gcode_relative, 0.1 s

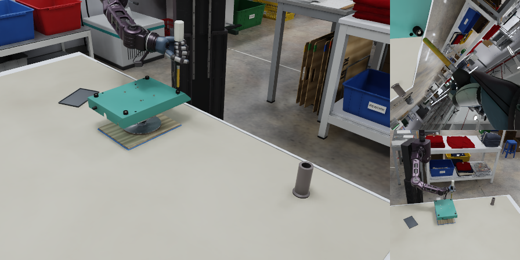R 533 -217 273, 92 39 -7, -40 90 -18, 0, tips 29 54 86, 17 32 56, 5 30 57, -8 27 53, -19 26 51. Base. Camera 1664 -489 705, -83 22 -51, 25 97 1

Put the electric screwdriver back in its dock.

G91 G1 X0.1 Y0.1 Z0.5
